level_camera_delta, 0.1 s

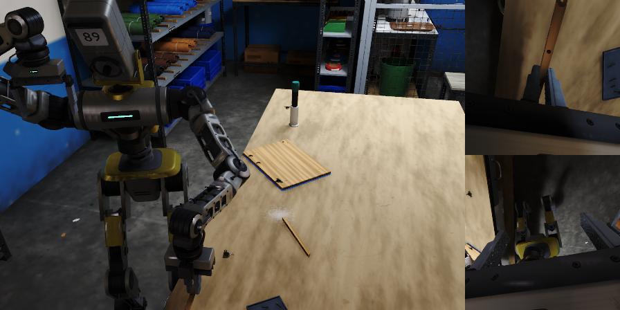R -467 396 914, -1 100 0, -100 -1 -8, 110. L -125 794 697, 0 100 0, 98 0 -18, 9. Base. Camera 888, -2 51 86, 100 4 0

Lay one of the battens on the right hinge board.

R501500499 L501500501500500500496 B500500503
